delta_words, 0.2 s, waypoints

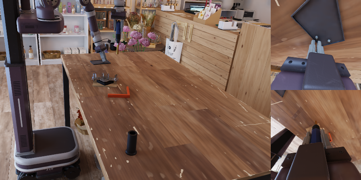R -90 328 1731, 1 100 4, 99 0 -16, 35. L -207 632 2005, 36 93 -10, 26 1 97, 9. Base. Camera 1426, 3 40 91, 100 -7 0

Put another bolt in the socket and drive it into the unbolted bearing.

R up 1 tipaway 0 close 11 L right 2 down 7 tipaway 0 open 3 B500500500
